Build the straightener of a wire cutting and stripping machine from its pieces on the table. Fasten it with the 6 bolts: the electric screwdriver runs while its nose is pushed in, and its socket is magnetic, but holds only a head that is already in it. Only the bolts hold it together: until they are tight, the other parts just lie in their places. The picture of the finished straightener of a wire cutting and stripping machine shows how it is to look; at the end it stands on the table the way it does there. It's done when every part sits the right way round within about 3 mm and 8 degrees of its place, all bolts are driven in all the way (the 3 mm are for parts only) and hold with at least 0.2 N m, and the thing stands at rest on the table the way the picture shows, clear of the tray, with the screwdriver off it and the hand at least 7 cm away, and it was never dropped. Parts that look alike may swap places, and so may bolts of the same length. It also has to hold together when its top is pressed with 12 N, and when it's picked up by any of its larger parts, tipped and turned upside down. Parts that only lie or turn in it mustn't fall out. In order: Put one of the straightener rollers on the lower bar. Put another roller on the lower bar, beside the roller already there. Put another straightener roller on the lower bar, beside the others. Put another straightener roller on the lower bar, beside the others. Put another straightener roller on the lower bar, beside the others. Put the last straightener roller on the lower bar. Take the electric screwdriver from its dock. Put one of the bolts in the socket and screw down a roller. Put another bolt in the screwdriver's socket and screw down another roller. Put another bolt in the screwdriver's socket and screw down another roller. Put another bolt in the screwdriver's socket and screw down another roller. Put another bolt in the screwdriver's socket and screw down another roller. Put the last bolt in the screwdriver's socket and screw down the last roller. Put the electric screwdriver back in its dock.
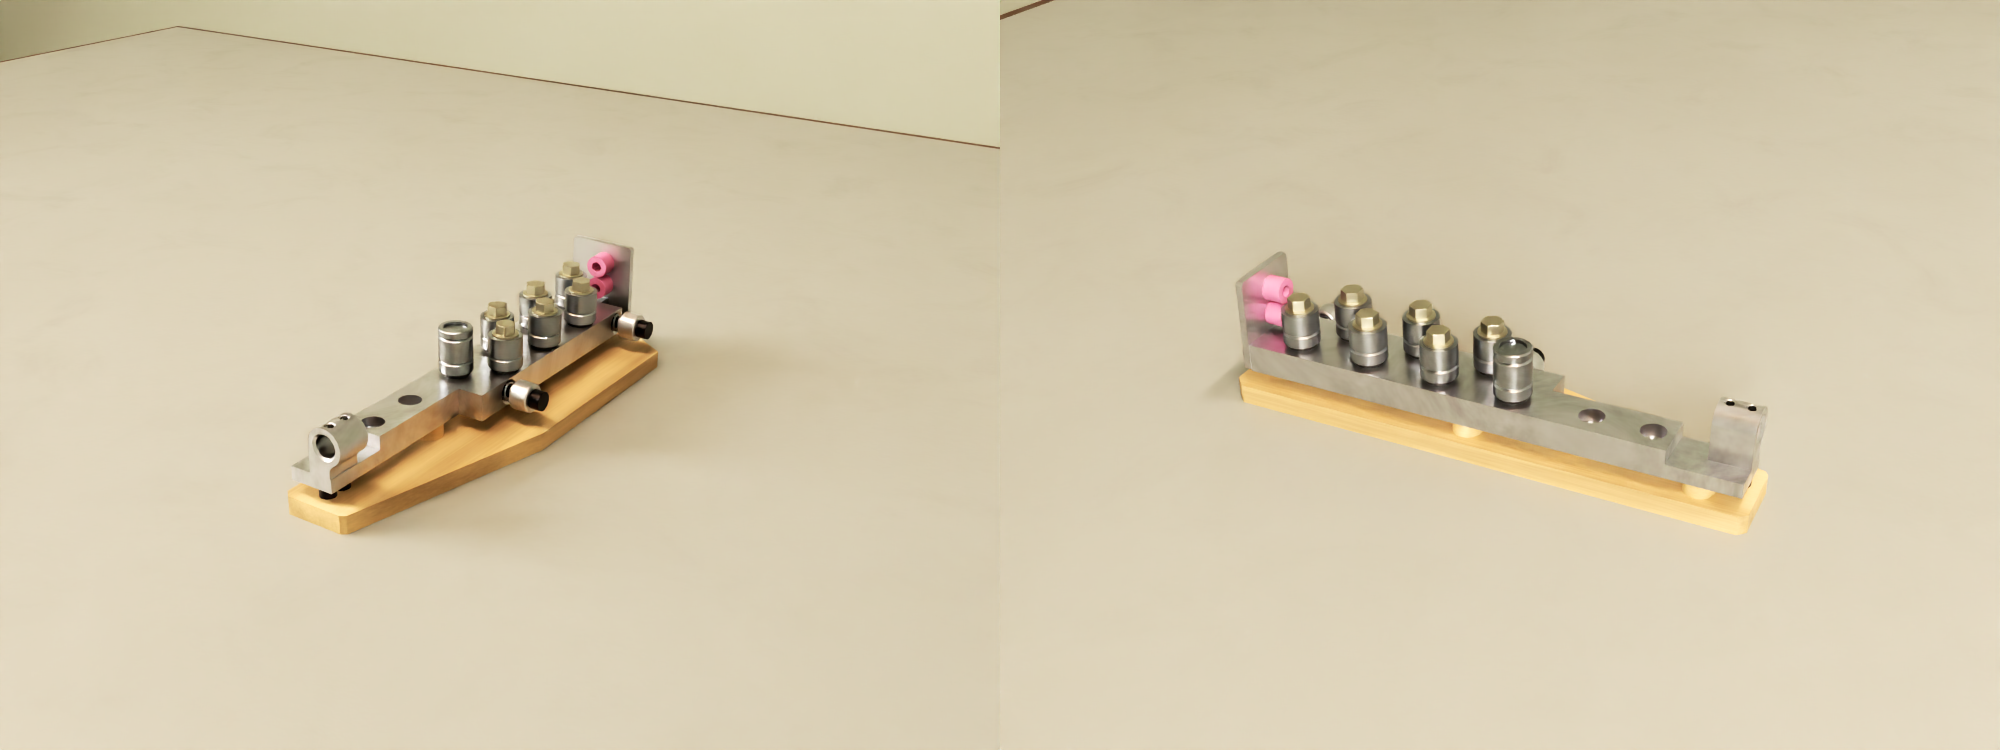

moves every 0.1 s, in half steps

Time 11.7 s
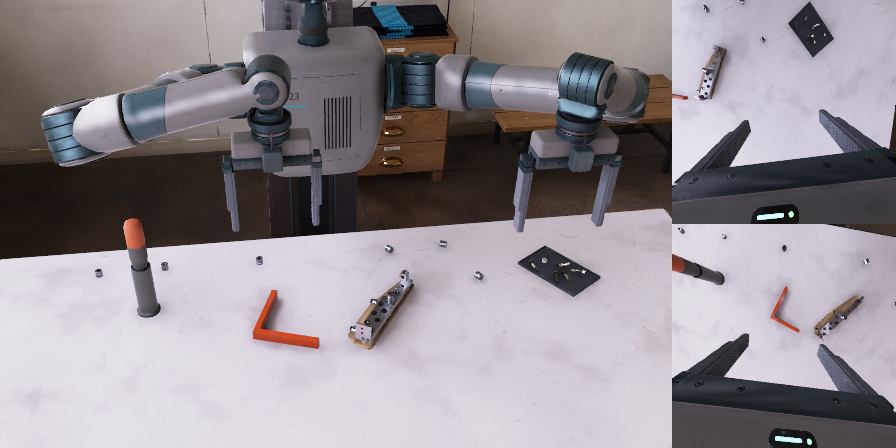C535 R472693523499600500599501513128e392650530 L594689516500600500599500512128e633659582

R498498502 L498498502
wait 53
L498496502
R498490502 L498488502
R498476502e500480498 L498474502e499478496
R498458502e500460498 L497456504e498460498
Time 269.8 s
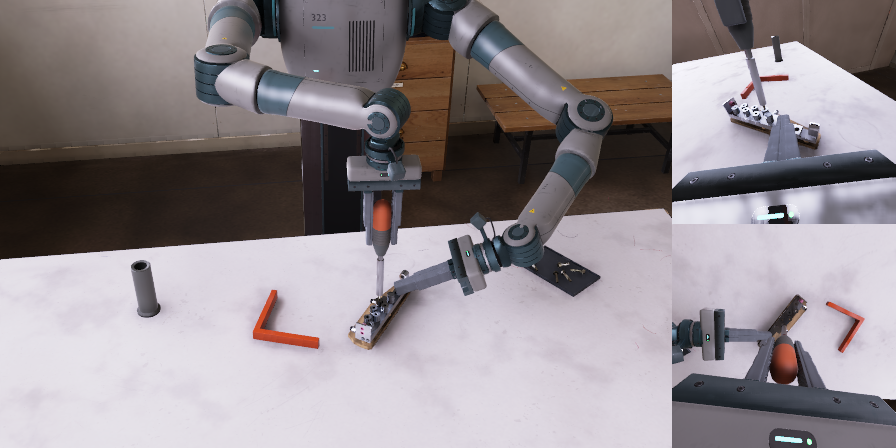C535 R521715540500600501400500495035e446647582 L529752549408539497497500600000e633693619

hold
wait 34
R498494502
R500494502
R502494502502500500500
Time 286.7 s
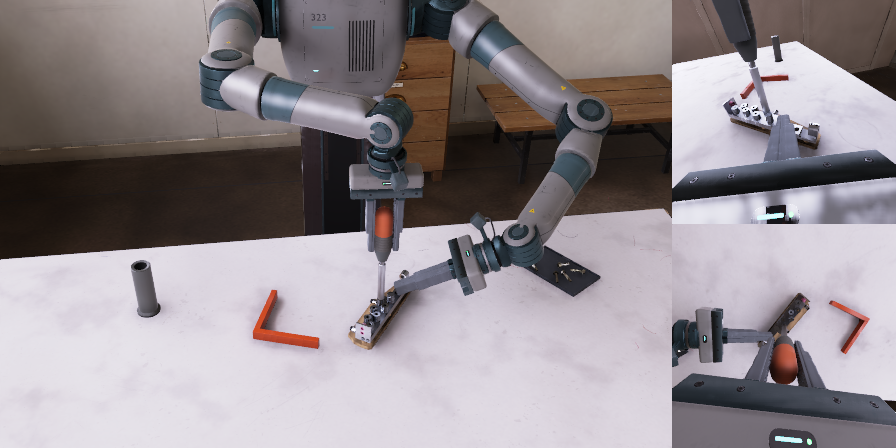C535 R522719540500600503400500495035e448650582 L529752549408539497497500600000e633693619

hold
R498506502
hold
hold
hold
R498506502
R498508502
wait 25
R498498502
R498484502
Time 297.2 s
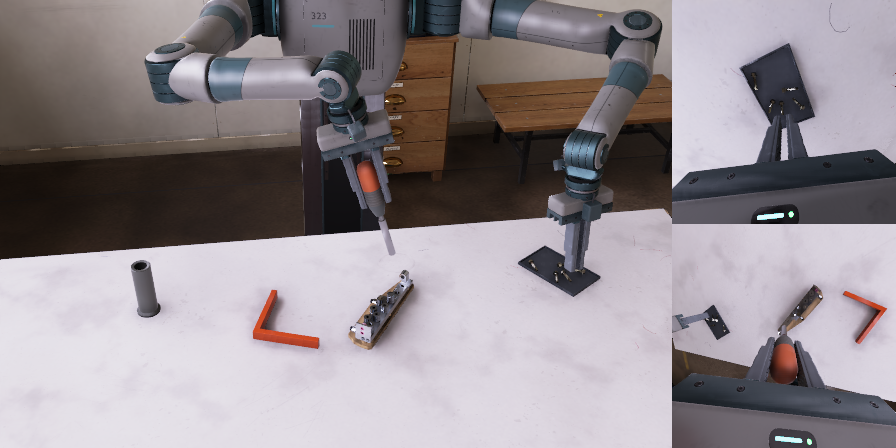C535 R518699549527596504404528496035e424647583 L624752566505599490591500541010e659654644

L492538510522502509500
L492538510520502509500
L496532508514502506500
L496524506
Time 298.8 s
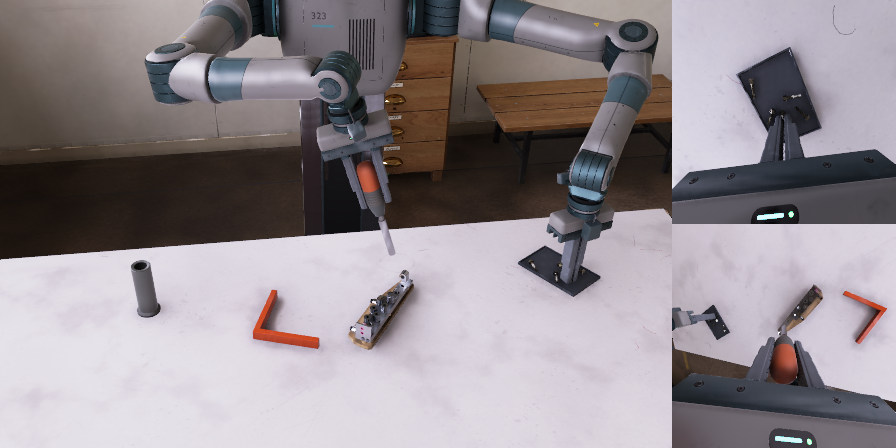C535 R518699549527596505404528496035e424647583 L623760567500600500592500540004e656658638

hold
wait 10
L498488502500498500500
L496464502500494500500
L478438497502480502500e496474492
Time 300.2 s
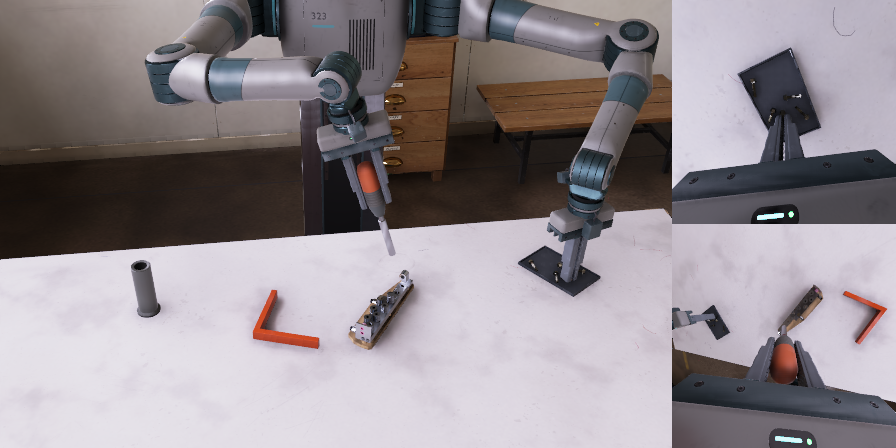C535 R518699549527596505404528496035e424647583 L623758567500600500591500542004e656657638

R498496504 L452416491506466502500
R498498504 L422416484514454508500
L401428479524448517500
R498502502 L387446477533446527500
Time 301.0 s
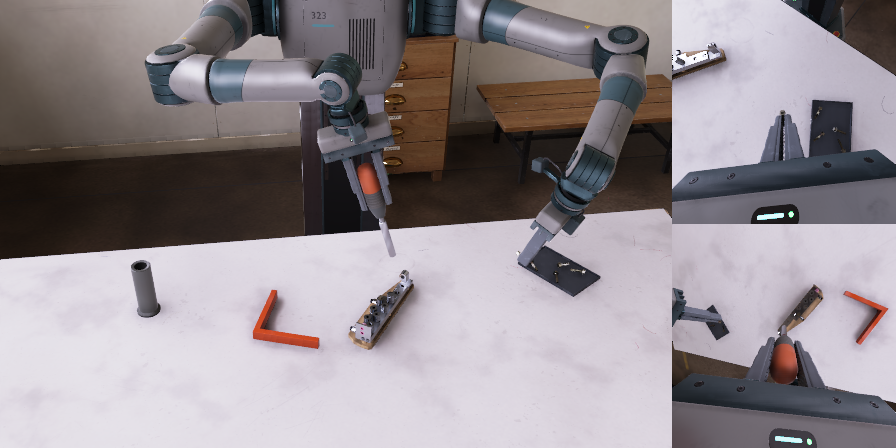C535 R519700549527596504404528496035e424647583 L593742560468592524559500581004e646655623

R500498502 L369482476534454557500
R500500502 L369486476530454559500
L369490476528454563500
R498500504 L367492476524454563500e478580489
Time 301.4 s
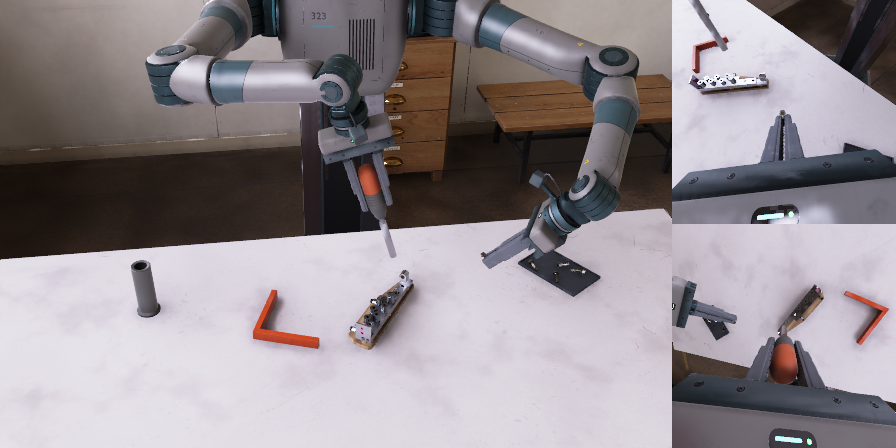C535 R519700549527596504404528496035e424648583 L573740556436573526538500592004e641664618

R498500504 L365494476520456565500
L363498476516454562500
R498500502 L361502478512454562500
L361506480508454556500
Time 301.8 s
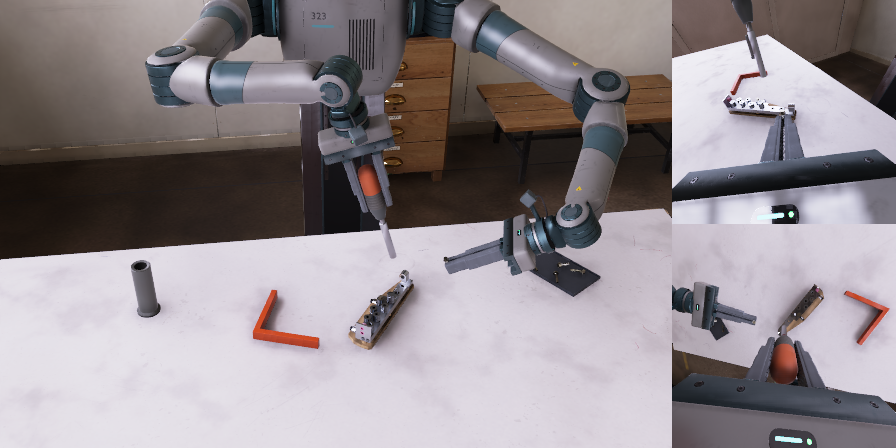C535 R519701549527596504404528496035e424648583 L552740553412545514516500599004e639677618

R500500502 L361510480505456548500e485594522
R500500504 L374514484501464534500
L394516491499474520500
R498498502 L426514498
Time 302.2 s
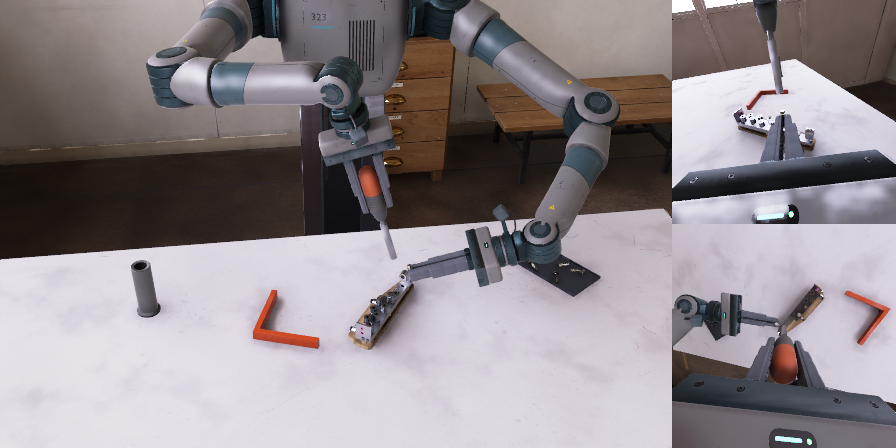C535 R519701549527596505404528496035e424649583 L534743550404528498498500600004e636689621

R498498502 L456508501
hold
hold
hold
hold
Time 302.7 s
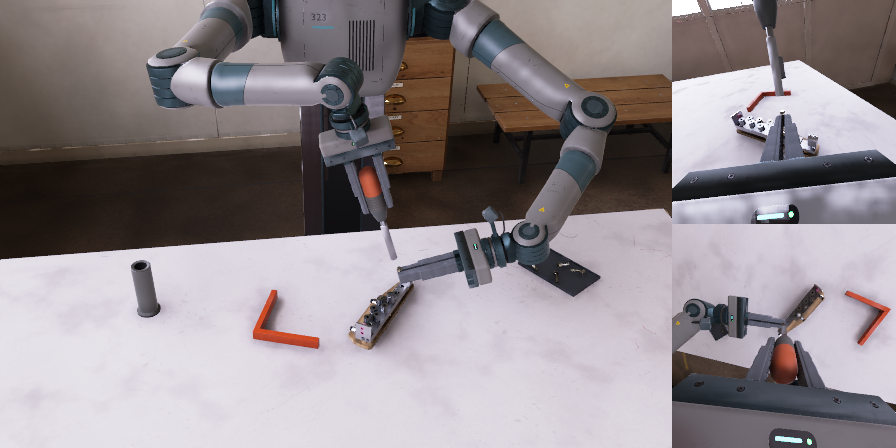C535 R519702549527596505404528496035e424649583 L530744550404528496496500600004e635692621

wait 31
R500502504
R504514504
R506526504
R508532504
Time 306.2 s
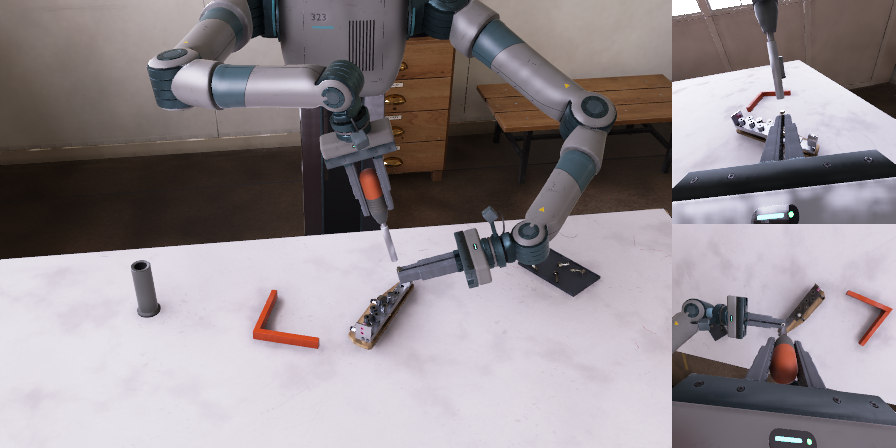C535 R520704549527596505404528496035e425650583 L530744550404528496496500600004e635692621

R508528502
R506518502
R502510502
R500506504
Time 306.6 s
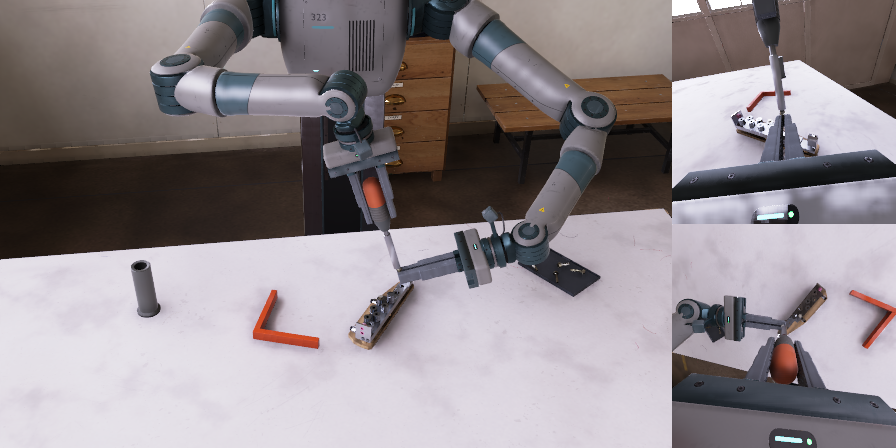C535 R521708549527596505404528496035e426652583 L530744550404528496496500600004e635692621

R500504504
R502502504
R502502502
R504504502
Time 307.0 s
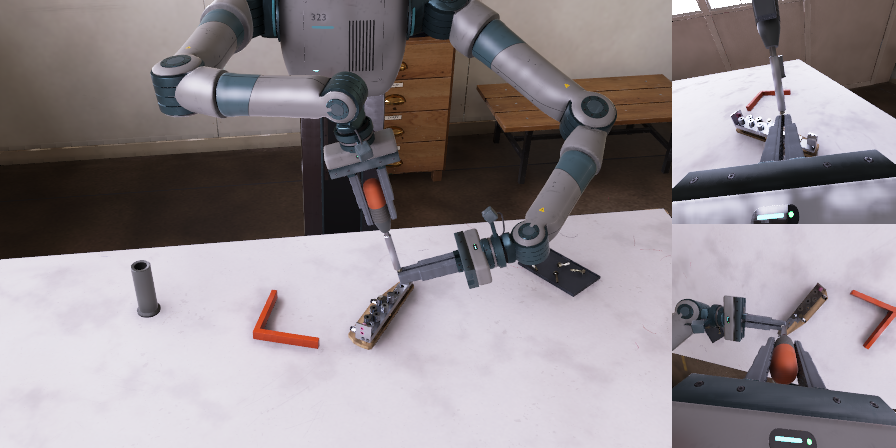C535 R521708549527596504404528496035e426653583 L531744550404528496496500600004e635692621

R502506502
R502508504
R502510504
R502510502
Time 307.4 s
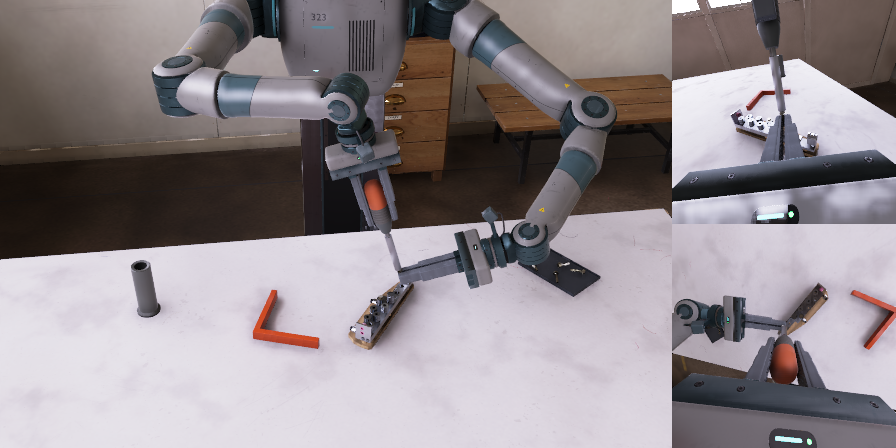C535 R522709549527596505404527496035e426653583 L531744550404529496496500600004e635691621

R502512502
R500512502500502500500
hold
hold
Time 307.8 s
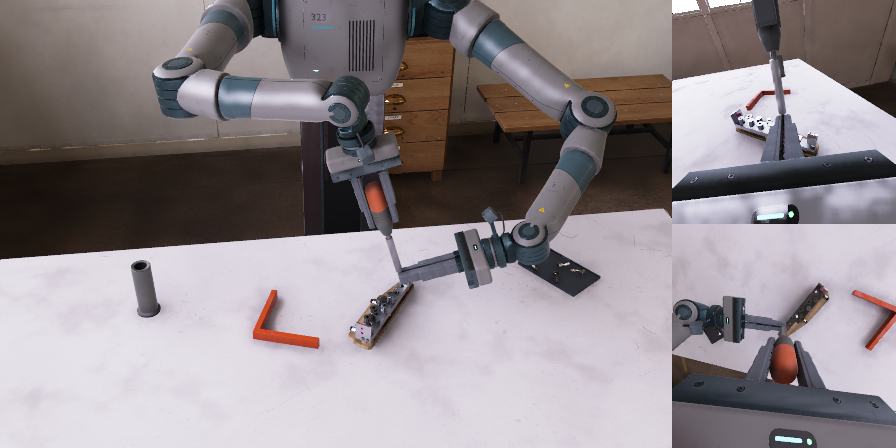C535 R522710549528596504404528496035e426654583 L531744550404529496496500600004e635691621

hold
R500504504
R500502504
R498498502
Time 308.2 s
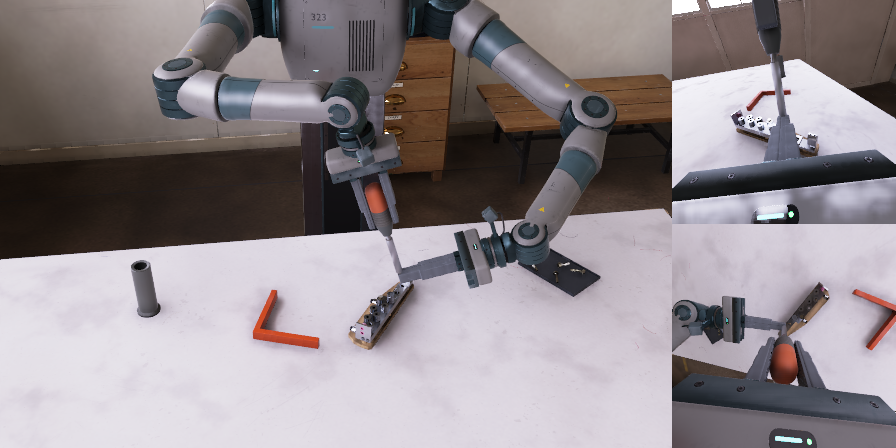C535 R522711549528596504404528497035e426654583 L531744550404528496496500600000e635691621

R496494502
R496494502 L498494502
R496494502
hold
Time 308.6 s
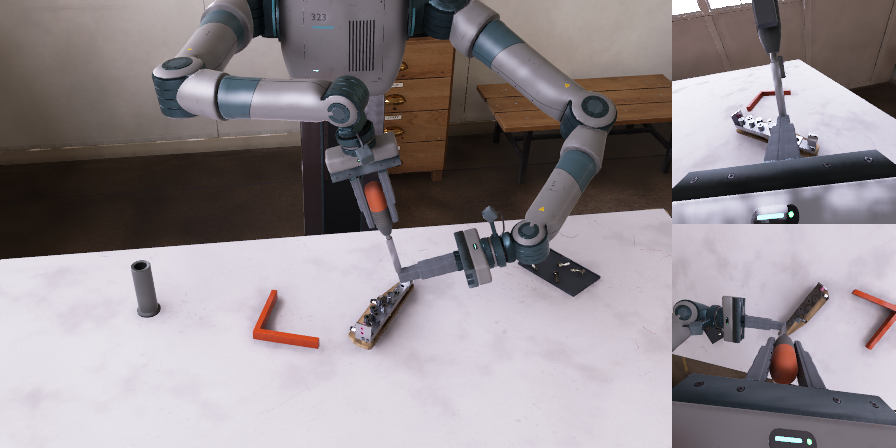C535 R522710549528596505404528497035e426654583 L530744550404528496496500600000e635691621

hold
L498498502500500502500
hold
hold
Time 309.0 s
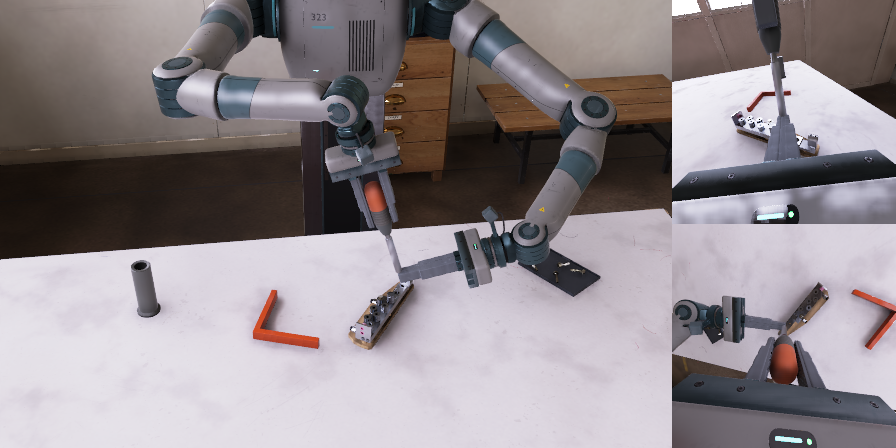C535 R522710549528596505404528497035e426654583 L530744550404528496496500600000e635692621

hold
hold
hold
hold
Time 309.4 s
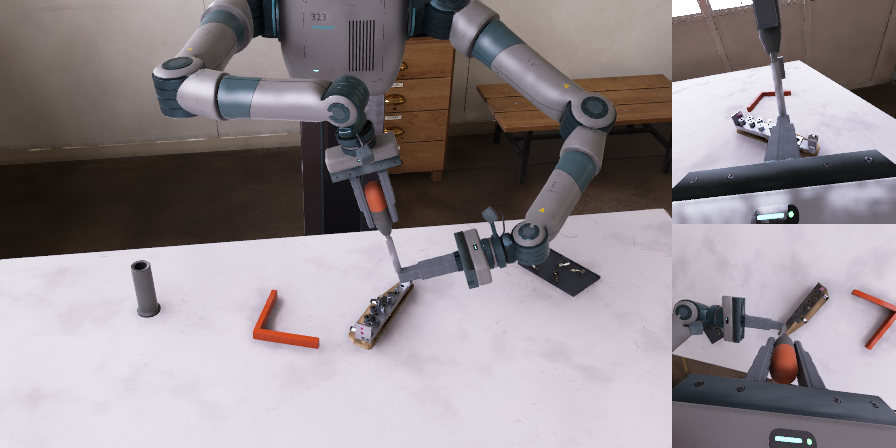C535 R522710549527596505404528497035e426654583 L530744550404527496496500600000e635692621

hold
hold
hold
L498496504
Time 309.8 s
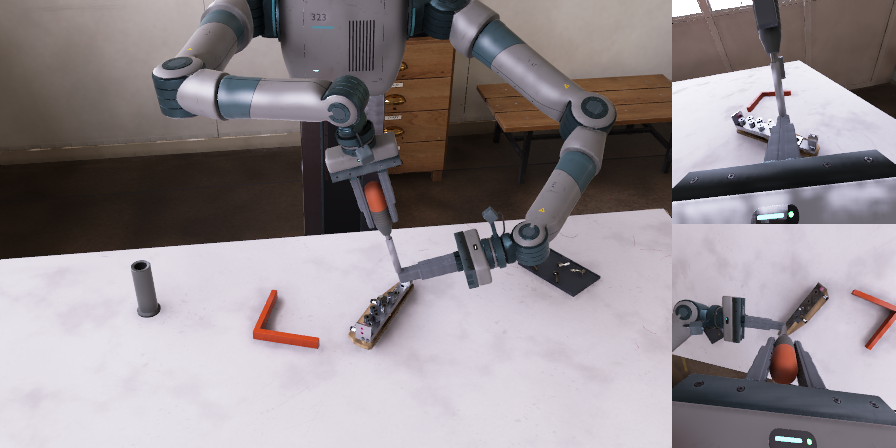C535 R522710549528596504404528497035e426654583 L530744550404527496496500600000e635692621

hold
hold
hold
hold
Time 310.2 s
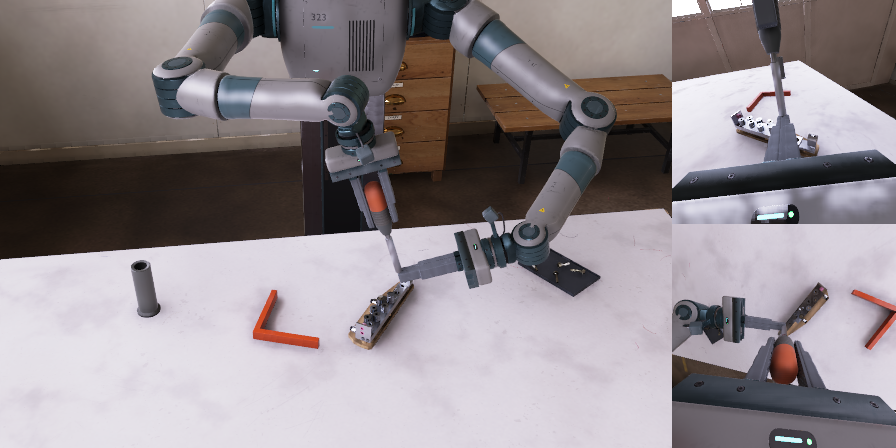C535 R522710549528596504404528497035e426654583 L530744550404527496496500600000e635692621

hold
hold
hold
hold
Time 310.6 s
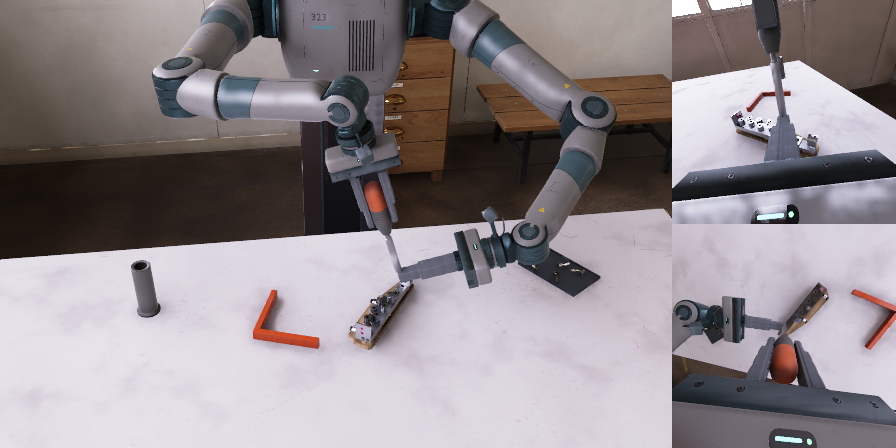C535 R522710549528596504404528497035e426654583 L530744550404527496496500600000e635692621

hold
hold
R498496504
hold
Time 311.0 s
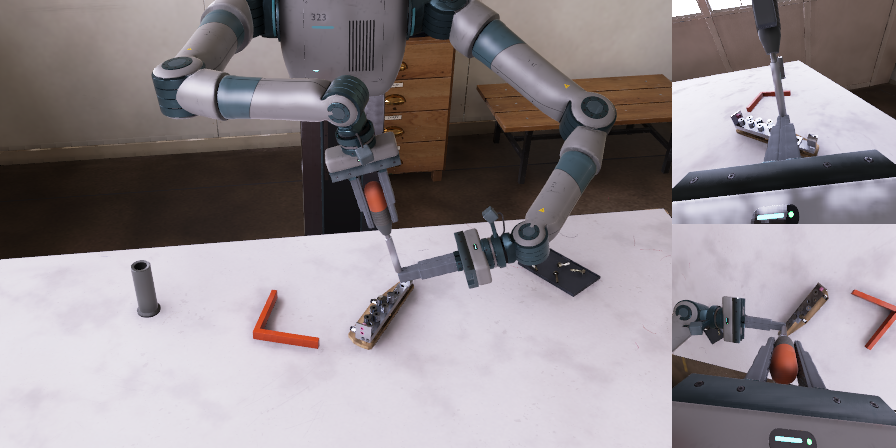C535 R522710549528596504404528497035e426654583 L530744550404527496496500600000e635692621

hold
hold
hold
hold
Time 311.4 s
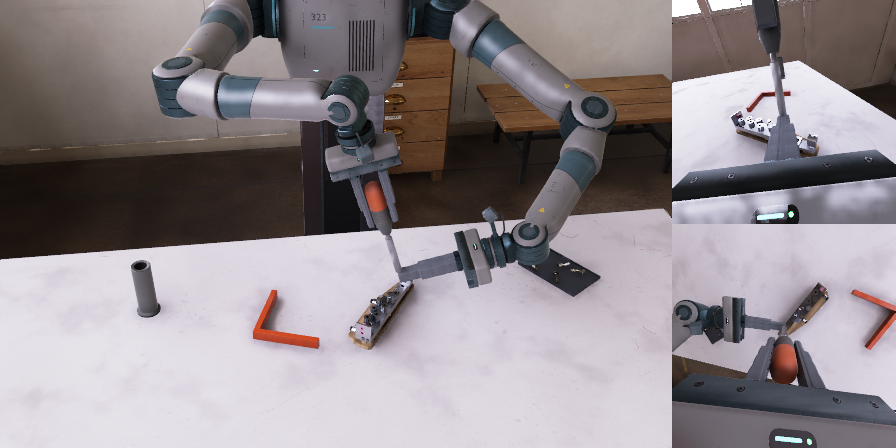C535 R522710549527596504404528497035e426654583 L530744550404527496496500600000e635692621

hold
hold
hold
hold
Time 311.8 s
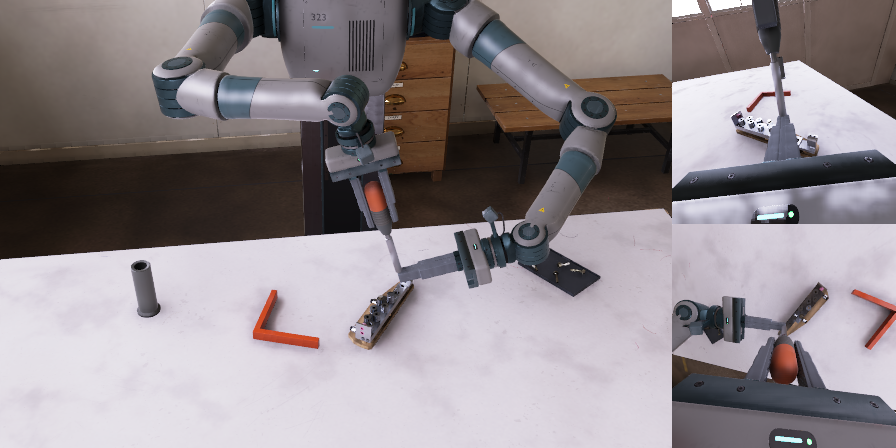C535 R522710549528596504404528497035e426654583 L530744550404527496496500600000e635692621

hold
hold
hold
hold
